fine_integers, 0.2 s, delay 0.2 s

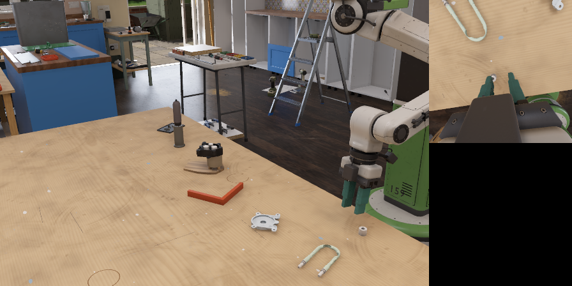R 588 291 76, 16 1 -99, -1 -100 -1, 34. Base. Camera 1374 985 645, -45 -82 -36, -87 49 -4
58780,29128,7635,-31239,213,-2451,3410,0,0,0

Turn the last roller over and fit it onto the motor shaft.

56764,31869,4362,-30572,-509,-6824,3410,4,1,-3
